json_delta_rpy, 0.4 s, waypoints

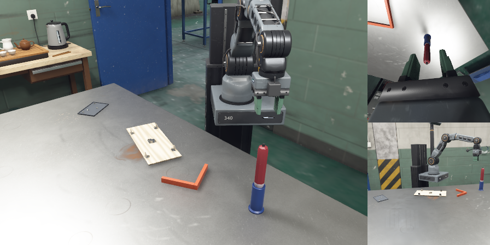R 575 7 1071, -1 1 -100, -2 100 1, 46. Base. Camera 1426 -226 1477, -88 -1 -47, -1 100 -2

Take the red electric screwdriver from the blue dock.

{"arm": {"position": {"x": -0.2, "y": 3.0, "z": 0.5}}, "base": {"forward": 76.0, "left": -0.9, "turn_left": -1.4}}
